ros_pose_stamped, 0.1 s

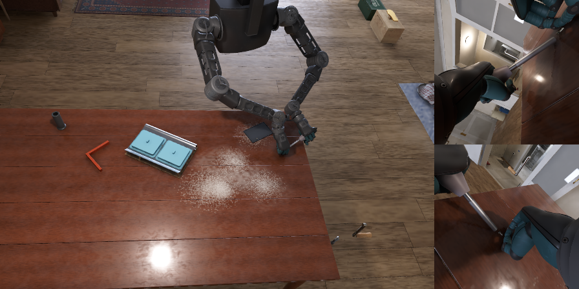R 599 28 -5, 0 0 -100, 100 7 0, 0, tips 18 40 106, 20 50 107, 7 44 66, -10 42 59. L 612 205 24, 53 40 -74, -85 23 -48, 0, tips 36 -62 103, 20 -35 72, 5 -33 71, -9 -30 65. Base. Camera 1377 -787 1419, -53 28 -80, 37 93 8
right_pose: {position: {x: 0.5991, y: 0.0277, z: -0.0046}, orientation: {x: 0.681, y: 0.733, z: 0.000, w: 0.002}}
right_gripper: {position: 0.0000}
right_thumb: {thumb_x: 0.0176, thumb_y: 0.0400, thumb_z: 0.1057}
right_index: {index_x: 0.0195, index_y: 0.0497, index_z: 0.1068}
right_middle: {middle_x: 0.0068, middle_y: 0.0444, middle_z: 0.0661}
right_ring: {ring_x: -0.0100, ring_y: 0.0420, ring_z: 0.0587}
left_pose: {position: {x: 0.6122, y: 0.2052, z: 0.0237}, orientation: {x: -0.619, y: 0.699, z: -0.027, w: 0.356}}
left_gripper: {position: 0.0000}
left_thumb: {thumb_x: 0.0359, thumb_y: -0.0618, thumb_z: 0.1034}
left_index: {index_x: 0.0197, index_y: -0.0346, index_z: 0.0717}
left_middle: {middle_x: 0.0055, middle_y: -0.0335, middle_z: 0.0707}
left_ring: {ring_x: -0.0091, ring_y: -0.0303, ring_z: 0.0654}
base: {forward: 0.0000, left: 0.0000, turn_left: 0.000}

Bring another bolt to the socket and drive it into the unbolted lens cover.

right_pose: {position: {x: 0.5993, y: 0.0304, z: -0.0042}, orientation: {x: 0.680, y: 0.733, z: 0.000, w: 0.002}}
right_thumb: {thumb_x: 0.0206, thumb_y: 0.0606, thumb_z: 0.0914}
right_index: {index_x: 0.0235, index_y: 0.0319, index_z: 0.0925}
right_middle: {middle_x: 0.0068, middle_y: 0.0443, middle_z: 0.0641}
right_ring: {ring_x: -0.0100, ring_y: 0.0425, ring_z: 0.0568}
left_pose: {position: {x: 0.6120, y: 0.2020, z: 0.0233}, orientation: {x: -0.618, y: 0.698, z: -0.023, w: 0.359}}
left_thumb: {thumb_x: 0.0345, thumb_y: -0.0640, thumb_z: 0.1022}
left_index: {index_x: 0.0214, index_y: -0.0436, index_z: 0.0568}
left_middle: {middle_x: 0.0053, middle_y: -0.0444, middle_z: 0.0607}
left_ring: {ring_x: -0.0100, ring_y: -0.0403, ring_z: 0.0529}
